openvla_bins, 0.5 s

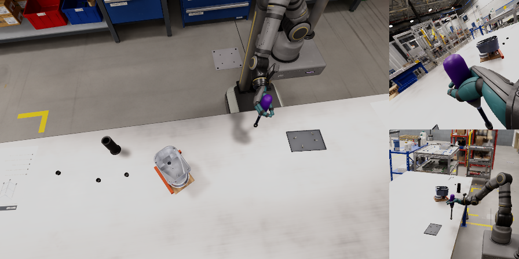R 297 -63 826, 61 79 -10, -79 59 -20, 0, tips 13 39 103, 18 53 104, 4 42 104. Base. Camera 870, -4 -46 -89

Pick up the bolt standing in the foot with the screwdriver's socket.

128 128 128 128 128 128 1 128 128 128 128 128 128 128 128 128 128 128 128
